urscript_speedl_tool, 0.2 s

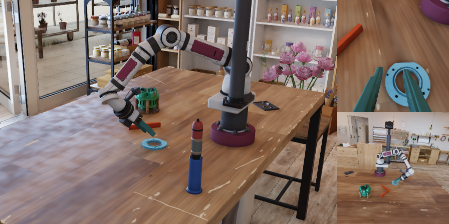R -59 619 1541, 53 71 47, 66 0 -75, 35. Camera 665, 1 33 94, 100 -3 0

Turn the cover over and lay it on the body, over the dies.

speedl(in_tool([-0.042, -0.011, 0.038, 0.03, -0.01, -0.04]), a=5)
rq_move(120)
